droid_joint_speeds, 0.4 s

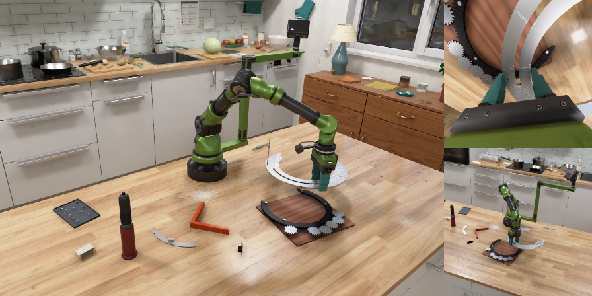R joints 10 41 46 89 -53 75 -40, 439 172 104, 0 0 -100, -89 46 0, 54. Camera 1101 -796 747, -71 56 -42, 61 79 3

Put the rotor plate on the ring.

[0.05, 0.29, -0.05, -0.44, -0.18, 0.20, -1.02, 0.54]
